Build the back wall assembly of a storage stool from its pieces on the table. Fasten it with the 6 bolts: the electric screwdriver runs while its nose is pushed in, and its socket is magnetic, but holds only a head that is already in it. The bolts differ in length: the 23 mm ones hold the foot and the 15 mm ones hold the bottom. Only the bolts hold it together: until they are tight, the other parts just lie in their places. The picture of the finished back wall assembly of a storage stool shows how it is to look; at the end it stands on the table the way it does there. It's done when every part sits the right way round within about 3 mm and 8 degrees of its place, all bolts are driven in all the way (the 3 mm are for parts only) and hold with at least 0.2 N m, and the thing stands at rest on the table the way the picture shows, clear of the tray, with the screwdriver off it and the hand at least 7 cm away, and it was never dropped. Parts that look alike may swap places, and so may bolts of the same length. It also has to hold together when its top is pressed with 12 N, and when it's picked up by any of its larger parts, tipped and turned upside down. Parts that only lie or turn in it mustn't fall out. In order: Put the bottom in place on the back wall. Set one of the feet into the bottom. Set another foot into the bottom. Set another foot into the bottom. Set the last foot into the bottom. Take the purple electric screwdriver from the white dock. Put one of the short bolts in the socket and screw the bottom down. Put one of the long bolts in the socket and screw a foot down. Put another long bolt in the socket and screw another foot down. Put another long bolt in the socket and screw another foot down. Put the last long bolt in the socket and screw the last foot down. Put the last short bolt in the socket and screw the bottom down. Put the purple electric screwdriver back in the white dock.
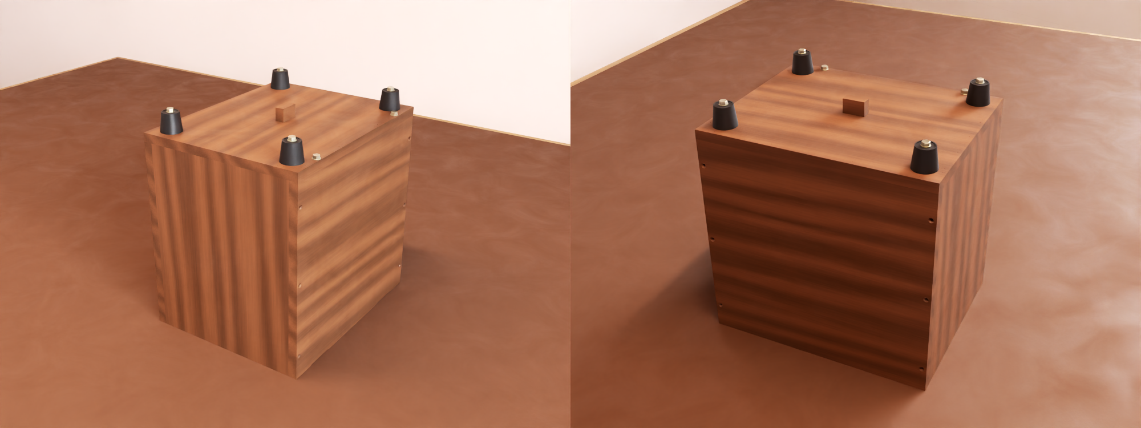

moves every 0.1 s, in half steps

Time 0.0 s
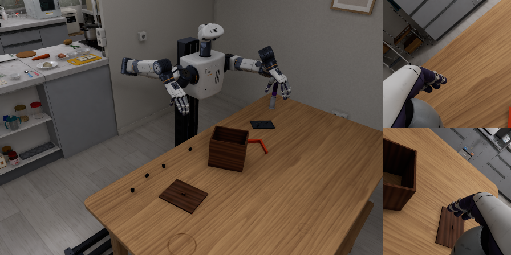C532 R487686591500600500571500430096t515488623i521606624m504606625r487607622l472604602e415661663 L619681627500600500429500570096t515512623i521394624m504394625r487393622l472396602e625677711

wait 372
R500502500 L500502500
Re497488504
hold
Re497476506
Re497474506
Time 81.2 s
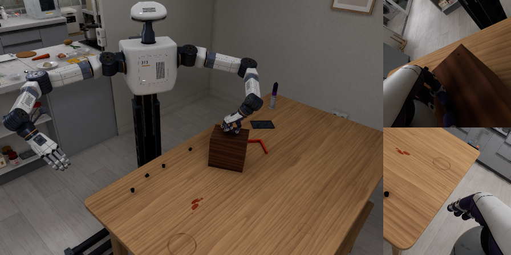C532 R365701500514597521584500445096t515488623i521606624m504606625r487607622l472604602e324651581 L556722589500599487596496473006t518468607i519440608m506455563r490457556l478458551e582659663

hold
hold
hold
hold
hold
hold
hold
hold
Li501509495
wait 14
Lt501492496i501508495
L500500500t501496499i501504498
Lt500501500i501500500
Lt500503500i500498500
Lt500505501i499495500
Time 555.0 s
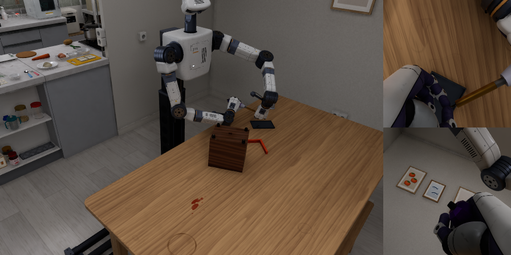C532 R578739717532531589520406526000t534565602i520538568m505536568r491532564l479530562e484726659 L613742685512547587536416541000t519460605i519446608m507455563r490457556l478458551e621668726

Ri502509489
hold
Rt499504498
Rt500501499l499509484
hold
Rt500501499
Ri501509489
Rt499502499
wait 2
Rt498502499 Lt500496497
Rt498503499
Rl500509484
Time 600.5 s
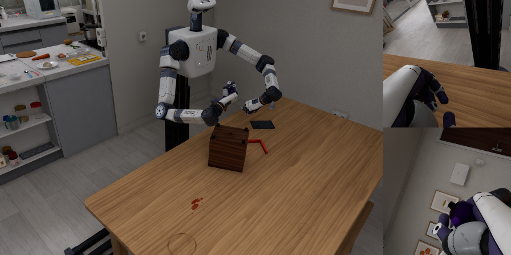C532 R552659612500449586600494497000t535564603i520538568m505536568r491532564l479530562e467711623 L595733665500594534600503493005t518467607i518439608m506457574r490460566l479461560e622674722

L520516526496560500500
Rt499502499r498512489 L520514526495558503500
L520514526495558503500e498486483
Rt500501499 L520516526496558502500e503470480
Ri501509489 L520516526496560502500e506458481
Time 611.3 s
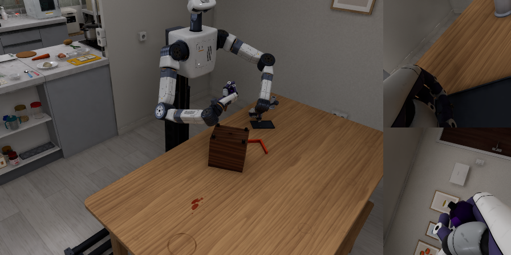C532 R552659612500449586600494497000t535564602i520537568m505536568r491532564l478530562e467711623 L616761690515598510528505404000t518459605i519446607m506455563r490457556l478458551e625672726

Ri502509489
Rl500509484
hold
Rt499501499r498512488
hold
hold
hold
hold
Ri501509489
hold
Rr499512488
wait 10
Rl500509484
hold
hold
hold
hold
Ri500510490
hold
hold
hold
Ri501509489
Rt500502499
Rt500503499
hold
Rt499503499i502509489
hold
Rt499503498
R500502504497498499500t499502498 L500498500501498497500
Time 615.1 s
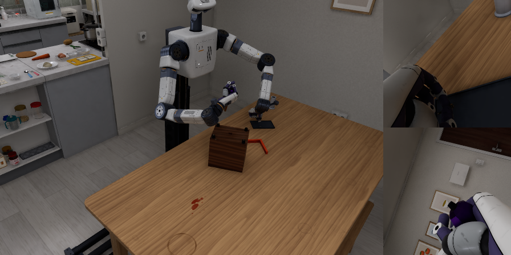C532 R552659612500449586600494497000t535564603i520538568m505536568r491532564l479530562e467711623 L616761690515598510528505404000t518459605i519446607m506455563r490457556l478458551e625672726

R499506512493496499500t499501499 L502498499501496497500
R500512522487494500500i501509489 L504496498500492496500
R501520536478490500500 L504496498499486494500
R500532552468484499500 L503494496499478489500
R503542566460480496500 L503492494500472487500
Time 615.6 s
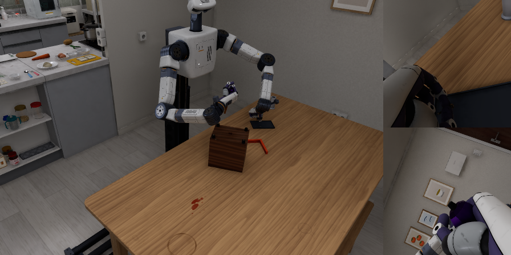C532 R551664619493462592600494505000t535564603i520538568m505536568r491532564l479530562e468710621 L617760690519597511538503407000t518459605i519446607m506455563r490457556l478458551e625673726

R503548575453476493500t499502499 L504490491500466482500
R502552582452474489500 L506488490499462480500e499494494
R501554583452476487500 L506486490501458479500
R501552583453476484500 L506484490501456481500
R502552585453476479500 L502484490501456481500
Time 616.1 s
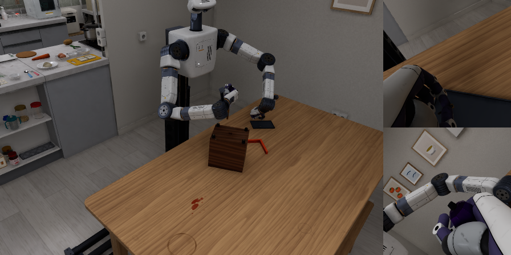C532 R551679639472501596596491528000t535564603i520538568m505536568r491532564l479530562e473709621 L619757687530593520566495425000t518459605i519446607m506455563r490457556l478458551e624672725

R502548587454474477500m499510490 L503482489501456481500
R502550587457474473500 L503482489503456480500
R502550587458474468500 L502482490504454482500
R502552585462474466500 L500482491504456482500e502492495
R501552588464474462500 L500482491507456483500
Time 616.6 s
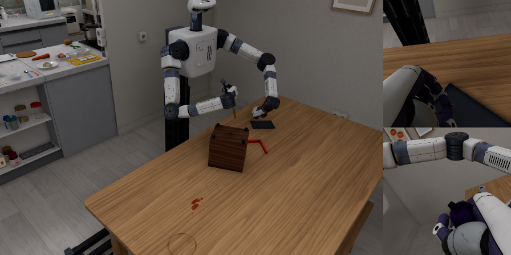C532 R551693660457541580583484553000t535564603i520538568m505536568r491532564l479530562e479711624 L619752686534587535588485455000t518459605i519446607m506455563r490457556l478458551e624671725

R499554589468474460500 L499482489507456483500
R499554589472472458500 L499484489508454485500
R498554587473472458500 L497482490506456486500
R499554589477472456500m500509490r498512489 L497482490509454486500
R496552583481474456500 L496480488509456486500
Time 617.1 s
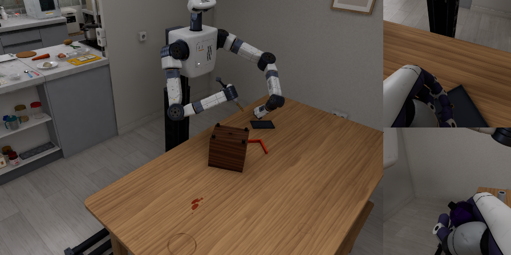C532 R551709681460572557560473576000t535564603i520538568m505536568r491532564l479530562e484716632 L619748684528580553596474490000t518459605i519446607m506455563r490457556l478458551e625670725

R493550578484474456500 L496480488511456487500e504490495
R495542568487476462500 L495480487511456487500
R497534556490480467500 L495480487512456489500
R499524541493484474500 L496478484511454490500
R498518526495490482500r499512488 L497480486513454491500
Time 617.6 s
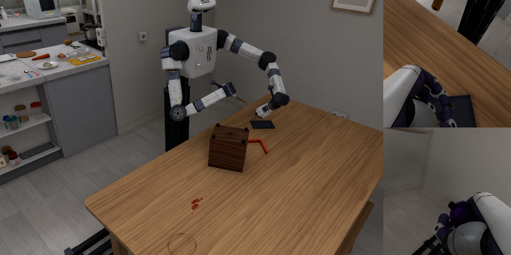C532 R550720696475587542534467588000t535564603i520538568m505536568r491532565l479530562e485720639 L617742681512572568590463523000t518459605i519446607m506455563r490457556l478458551e625669724

R498508514 L494480485513454491500t501497498
R500502504500498496500 L496482484514456493500
Rm501510490 L496480484515456494500e501490497
R500498500499500498500 L496480484517456493500
L497478481517456493500
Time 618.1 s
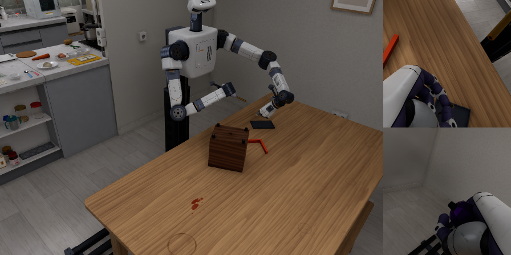C532 R551721698477588541531466589000t535564603i520538568m506536568r491532564l479530562e485720640 L615737677488562577573453550000t519459605i519446607m506455563r490457556l478458551e625667724

L497478481516458496500
L500480482516460496500
Rm500509489 L499484485514464497500
L500486487512470498500
Rm499509489 L499488489509476500500
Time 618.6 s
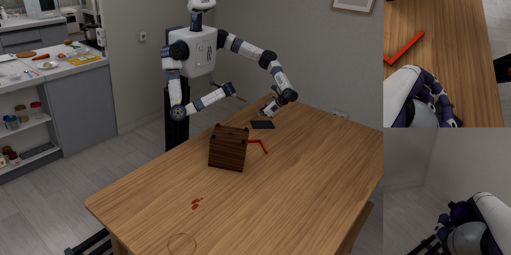C532 R550721698477588541531466589000t535564603i520538568m506536568r491532564l479530562e485720640 L614732673464553577552444564000t519459605i519446607m506455563r490457556l478458551e626666724

L498490492506484499500
L500494496504490500500
L499496498504494500500
hold
Rm500510490
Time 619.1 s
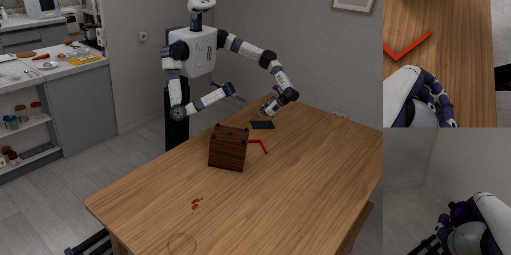C532 R550721698477588541531466589000t535564603i520538568m505536568r491532564l479530562e485720640 L613730672457550575546440566000t519459605i519446607m506455563r490457556l478458551e626666724

hold
Rr498511487
hold
Ri500509489
hold
Rl500509485
Ri501509489
Rr499512488
hold
Rt499503498
hold
hold
Rt499503498
hold
hold
Rt499504498i502509489
hold
Rt499502499
Rt500501499
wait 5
Ri501509489
R504500498
R509502495501500497500
R519506493501502497500
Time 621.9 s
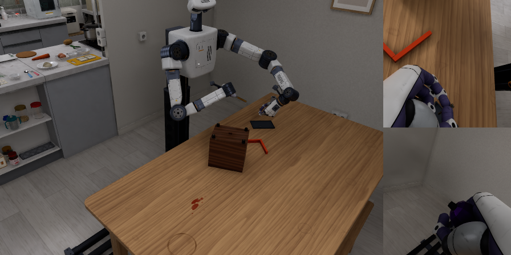C532 R551721698478588542531466589000t535564602i520538568m505536568r491532564l479530562e485720640 L613730672457550575547441566000t519459605i519446607m506455563r490457556l478458551e626666724

R528510490501502497500
R543516487503502496500
R552520484502502495500e530490484
R556522482502504495500e531484477
R550520483
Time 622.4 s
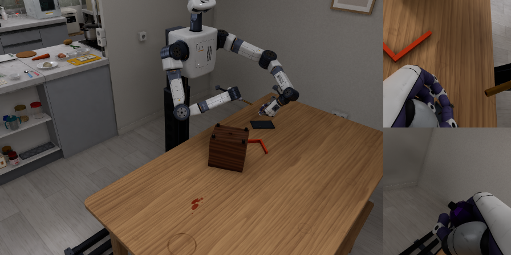C532 R560725695480588544531464588000t535564602i520538568m505536568r491532564l479530562e491718638 L613731672457550575547440566000t519459605i519446607m506455563r490457556l478458551e626666724

R543516487503502496500
R531512490i500509489
R521506493 L500500500
R513502495l499508484
R507500496t499502499
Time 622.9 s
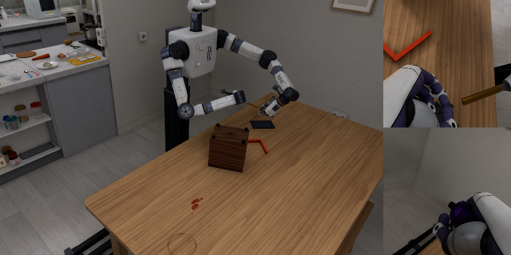C532 R569729692482587545532462587000t535564602i520538568m505536568r491532564l478530562e496717638 L613730672457550575547441566000t519459605i519446607m506455563r490457556l478458551e626666724

hold
hold
Rt499502499i501509488
R500498500l500509484
Rt498503499
hold
hold
Rt500502499
Rt500501499i502509489l500509484
hold
hold
hold
hold
Ri501509489
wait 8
L498498501
L494494501504500498500
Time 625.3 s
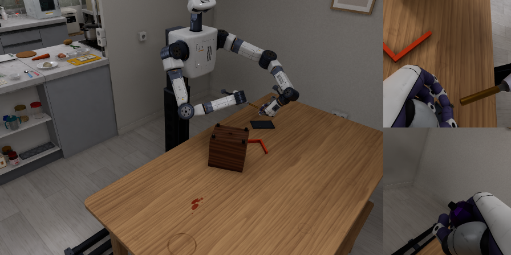C532 R569729692482587545532462587000t535564603i520537568m505536568r491532564l479530562e496717638 L613730672457550576546440565000t519459605i519446607m506455563r490457556l478458551e626666724

L490494503505502497500
L488494504
L491496505
L495496503
L495498503e503492501
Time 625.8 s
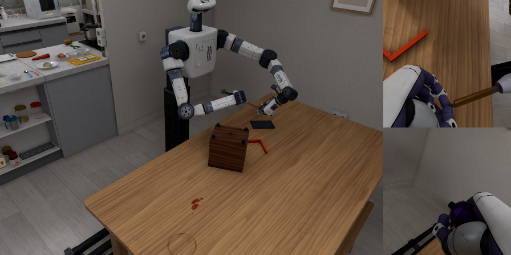C532 R569729692482587545532462587000t535564603i520537568m505536568r491532564l479530562e496717638 L611729673458548577546438564000t519459605i519446607m506455563r490457556l478458551e626666725

L493500499
Ri500509489
L496500502
L498500505
Rt499502499 L497502504
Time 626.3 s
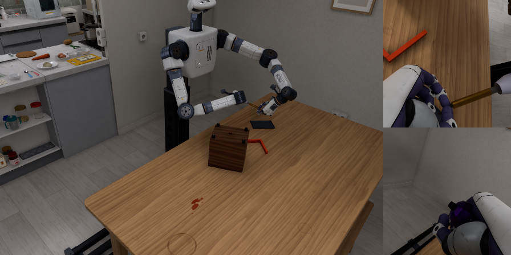C532 R569729692482587545532462587000t535564603i520537568m505536568r491532564l479530562e496717638 L610729673458548577546438564000t519459605i519446607m506455563r490457556l478458551e627665725

L498502501499502498500t500497499
Rt499503498i501509489 L498500501496506493500
L498498501491512487500
Rt499503498 L498498501486518482500
Rt499503498r499512489 L497496499484522479500
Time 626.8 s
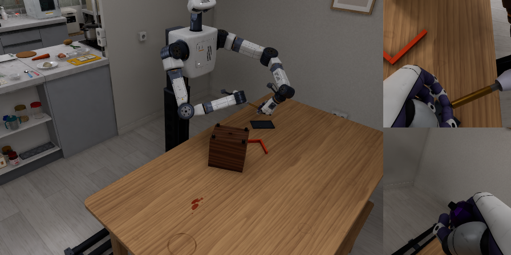C532 R569729692482587545532462587000t535564602i520537568m505536568r491532564l479530562e496717638 L611729673471557577546438564000t518460605i519446607m506455563r490457556l478458551e628663727

L496494497483524475500
Rt499504498 L495494496483524475500
Rm500509489 L496494497484520479500
L497496499491512487500
Rt499502499i502509489 L498498501498502496500
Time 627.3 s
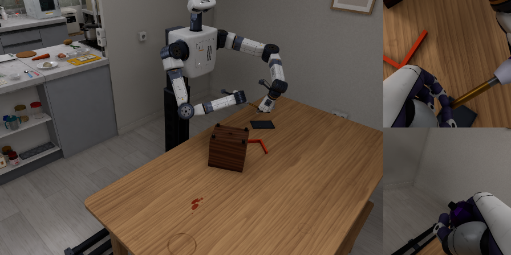C532 R569729692482587545532462587000t535565602i520538568m506536568r491532564l479530562e496717638 L611729672493568573546438563000t518460606i519446607m506455563r490457556l478458551e630658729

Rt500501499r498512488 L502500499502498504500
L504502498503496505500
L505504497
L508504498501498502500
L508502498t500496498
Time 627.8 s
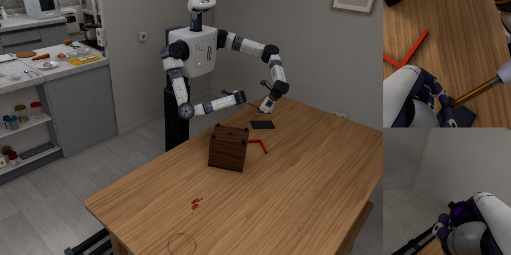C532 R569729692482587545532462587000t535564602i520537568m506536568r491532564l479530562e496716638 L612729672489567573546438563000t519460606i519446607m506455563r490457556l478458551e629658728

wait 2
Rm500510490r499512488
hold
Ri501509490
hold
Rl501509484
Li500503499
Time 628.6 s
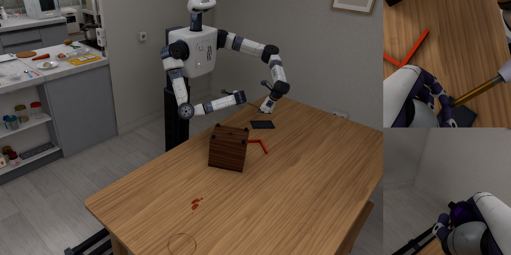C532 R569729692482587545532462587000t535564602i520538568m506536568r491532564l479530562e496717638 L612729672489567573546438563000t519460606i519446607m506455563r490457556l478458551e629659728

hold
Rl500509484
Li501504498
Ri500509489
hold
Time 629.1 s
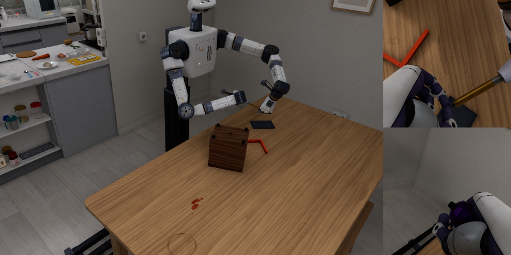C532 R569729692482587545532462587000t535564602i520538568m506536568r491532564l479530562e496717638 L612729672489567573546438563000t519459606i519446607m506455563r490457556l478458551e629659728

hold
Rt499502499
Ri501509489
hold
hold
Rt499503499m499510490
Rt498503498r498511487l499509484
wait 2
Rt499503498
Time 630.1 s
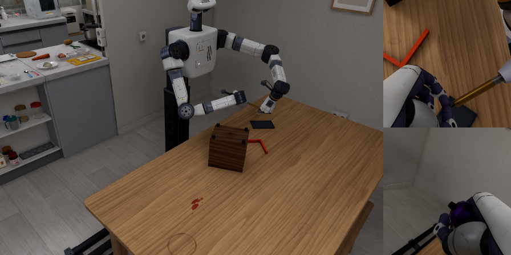C532 R569729692482587545532462587000t534565602i520538568m505536568r490532564l478530562e496717638 L612729672489567573546438563000t519459606i519446607m506455563r490457556l478458551e629659728

Ri502509489
hold
Rt500502499
Rt500501500r499512488
Rm500509489
hold
Ri501509489
hold
Rm500510490l500509484
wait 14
Lt500498499i500503499
Lt500499500i500501500
Lt500502500i500498500
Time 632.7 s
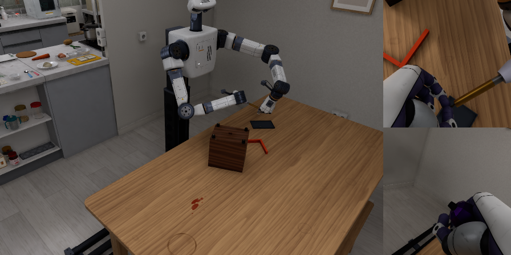C532 R569729692482587545532462587000t535564603i520538568m505536568r491532564l479530562e496717638 L612729672489567573546438563000t519460606i519446608m506455563r490457556l478458551e629659728

Lt500504500i500496500
Lt500507500i499493500m500500501r500501501l500500501
Lt499506500i499494500m500501505r500502504l500501503
Lt499505500i499496500m500502507r500501503l501503504
Lm500501507r500501506l500501504
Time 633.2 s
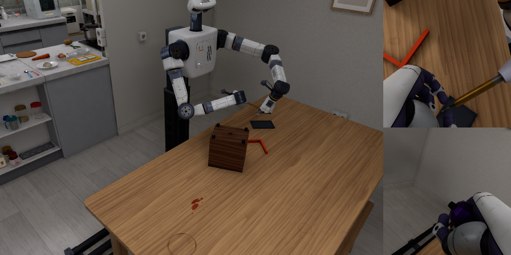C532 R569729692482587545532462587000t535564603i520538568m505536568r491532564l479530562e496717638 L612729672489567573546438563004t518467606i518439608m506457567r490459559l478460553e629659728

Lm500500506l500501502
Lm500500502l500500502
L500500500m500500502r500500502
L501500497m500499502r500500502l501500502
L503496494r500500502
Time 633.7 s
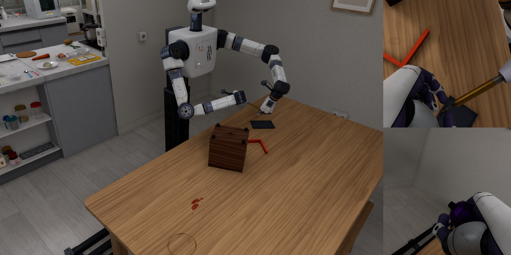C532 R569729692482587545532462587000t535564603i520538568m505536568r491532564l479530562e496717638 L612729671489567573546438563006t518468606i518438608m506457573r490459565l479461557e629659728

R496496502 L505492488l500500502e497490486
R492494502 L507486483500498500500t500499500i500501500r500501501l500500502
R485490501498502501500i500509489 L507474474496496500500t500497499i501503499m500500498r500500499l501500500
R484482495500506504500 L502460470492492502500t500496499i501504498m500500497r500500497l501500497
R486470482501512511500 L499442464486486503500t500500501i500500501m500500501r500500501l500500501
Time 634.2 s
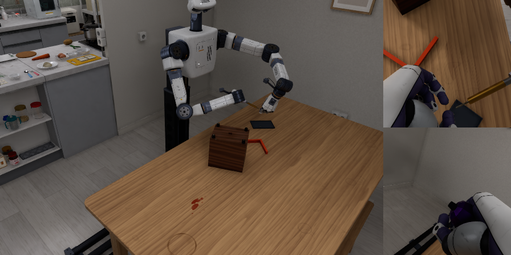C532 R567726692481587546535462586000t535564603i519538568m505536568r491532564l479530562e494717637 L614723666486569570544441567002t518465605i519441606m506456572r490459564l479461557e629656725

R491458466504518516500i501509489 L492430463482482505500i499498501m500500502
R499448446506524524500t499502498 L485416458476478506500r500500502l500500502
R509440430509528529500 L479416455474474507500e513468529
R513432421511530535500 L475426452472472508500
R516428417514532536500t499503499 L468442447472472508500
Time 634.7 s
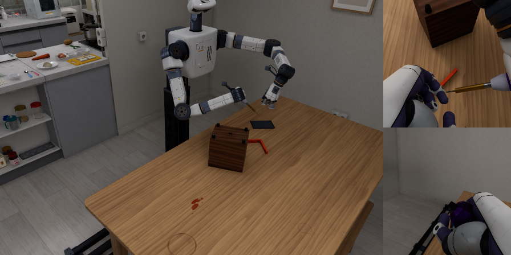C532 R567712677472577558562468572000t535564602i520538568m505536568r491532564l479530562e492714630 L608705654470581550531459586005t518467607i518439608m506456574r490460566l479461559e631649731

R517430412516532535500 L463460438472474508500
R519432411518532531500 L460482433472474508500
R519434411520532530500t499503498 L457508430471472509500e498518496
R517434412524530528500 L455530431471472509500
R516436415525530526500l501509484 L459548434472472508500
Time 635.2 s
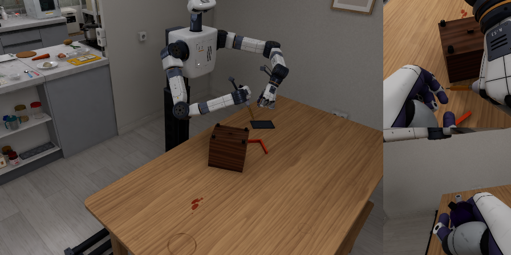C532 R572695656472556578586478547000t535565602i520538568m505536568r491532564l479530562e492707621 L598705636456587521512483598005t518467607i518438608m506456574r490460566l479461559e631652731

R515436413528530524500i502509489 L464558440472474508500
R515436416529530521500t498503497 L471558452476478506500
R514436414532530517500t499502499r499512489 L477550465480482506500
R514436414532530515500t499501500 L483536477486488503500
R514440414534528514500t500501500m501510490l500509484 L489524488492492502500
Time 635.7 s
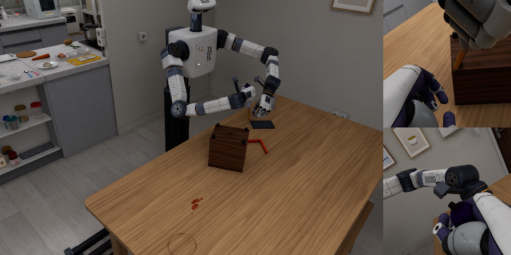C532 R576678635488529595597485517000t535564603i520538568m505536568r491532564l479530562e491703616 L592716625450587499497499600005t518467607i518438608m506456574r490460566l479461559e629663730

R514440414534528509500
R514444418535528507500
R513450426531526504500i501509489 L500500500
R509464439528522501500m500510490
R505484454521516501500
